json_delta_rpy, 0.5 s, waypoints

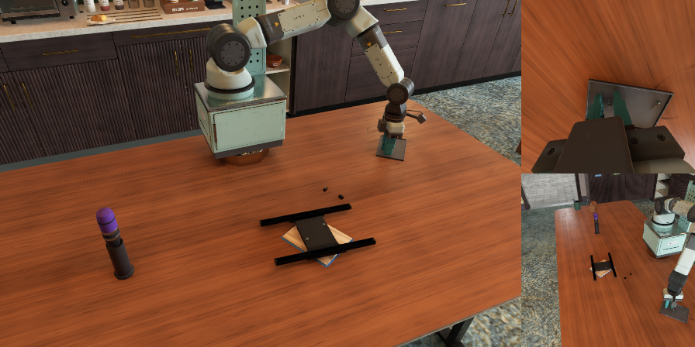R 195 483 775, 0 0 -100, -94 35 0, 21. Camera 1099 -329 1505, -76 28 -59, 35 94 -1

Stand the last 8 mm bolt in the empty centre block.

{"arm": {"position": {"x": 5.5, "y": 15.0, "z": 2.5}, "grip": 0.13}}
